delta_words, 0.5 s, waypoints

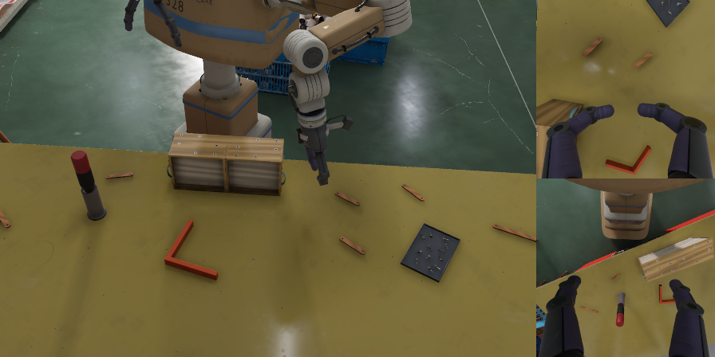R -270 647 1158, 0 100 0, 87 0 -49, 126, tips 0 -74 146, 0 74 147. L 125 846 874, 15 98 -12, 22 -15 -96, 30, tips 0 24 130, 0 -23 130. Base. Camera 1781, 1 70 71, 100 -1 0

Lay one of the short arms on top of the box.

R right 0 L right 39 down 36 near 28 tipnear 8 ccw 40 tipleft 4 close 1t500500500i500500500 B500500500
